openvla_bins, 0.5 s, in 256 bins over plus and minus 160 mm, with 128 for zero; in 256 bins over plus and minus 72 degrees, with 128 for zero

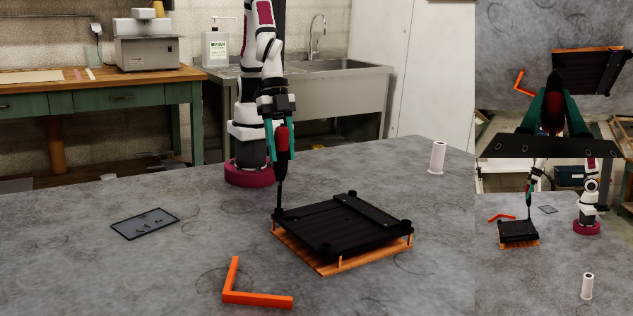R 102 -5 990, 12 99 -2, 95 -11 30, 34. Camera 537, 0 -94 -34

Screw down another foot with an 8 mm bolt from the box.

129 129 128 128 128 128 0
